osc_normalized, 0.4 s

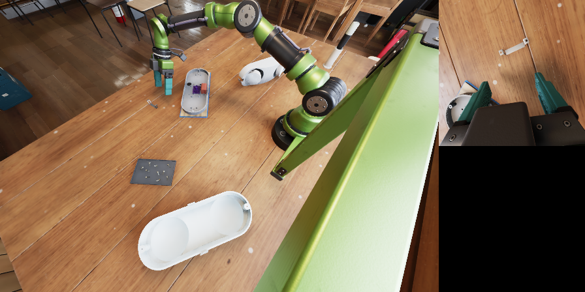R 566 197 70, -4 39 -92, 99 -14 -10, 77. Camera 21 451 527, 30 -36 -88, -77 -64 0

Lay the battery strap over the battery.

[0.105, 0.165, -0.057, 0.337, -0.160, 0.208, -0.65]
